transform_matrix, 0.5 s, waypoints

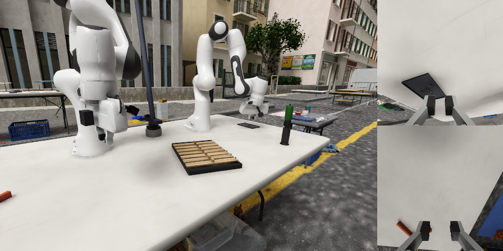R 482 -402 190, 0 0 -100, 99 17 0, 30. L 298 620 95, -23 11 -97, -48 -88 1, 14. Camera 1008 -523 355, -76 61 -25, 62 78 2
right matrix: -0.168 0.986 0.003 0.482 0.986 0.168 -0.002 -0.402 -0.003 0.002 -1.000 0.190; gripper: 0.030
left matrix: 0.849 -0.477 -0.226 0.298 -0.465 -0.879 0.108 0.620 -0.250 0.014 -0.968 0.095; gripper: 0.014

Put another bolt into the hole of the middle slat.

right matrix: -0.168 0.986 0.003 0.482 0.986 0.168 -0.003 -0.402 -0.003 0.002 -1.000 0.191
left matrix: 0.631 -0.776 -0.019 0.202 -0.776 -0.631 0.019 0.711 -0.027 0.003 -1.000 0.078
